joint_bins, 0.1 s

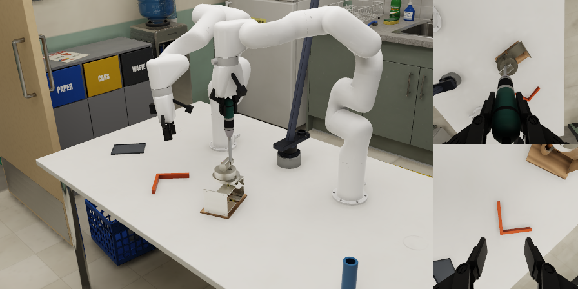R joints -9 -23 15 144 17 59 -135, 403 -259 202, 0 15 -99, 76 64 10, 60. L joints 15 -11 27 106 4 84 115, 363 31 362, 1 1 -100, 96 -28 1, 33. Camera 1446 1161 953, -61 -67 -42, -73 69 -5

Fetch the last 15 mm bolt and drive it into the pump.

128 127 130 127 121 129 129 173 128 128 128 128 128 128 128 0
